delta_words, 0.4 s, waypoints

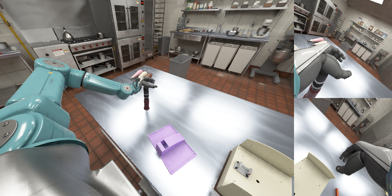R 539 323 141, 0 100 0, 66 0 75, 25, tips 15 27 124, 21 67 125, 4 67 125. L 47 348 559, 94 28 20, 20 2 -98, 45, tips 15 -16 124, 21 -77 125, 4 -76 125. Base. Head 41 40. Camera 568, 0 65 76, 100 0 0

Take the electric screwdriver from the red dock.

R right 0 open 1t500500500m500500500 L left 2 down 50 tipnear 1 tipleft 1t500500500i500500500m500500500 B500500500 E499500
